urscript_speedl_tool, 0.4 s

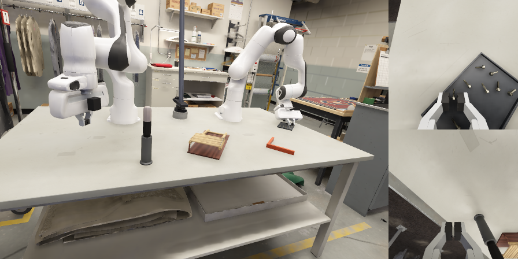R -328 235 642, 0 100 1, 28 -1 96, 3. L 717 385 1390, 17 70 -69, -97 0 -24, 11. Camera 406, 3 33 94, 100 -10 0

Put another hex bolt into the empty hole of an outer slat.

speedl(in_tool([0.000, 0.000, 0.000, 0.00, 0.00, 0.00]), a=5) # right
rq_move(235) # right
speedl(in_tool([-0.003, 0.000, 0.004, 0.00, 0.00, 0.00]), a=5) # left
rq_move(220) # left
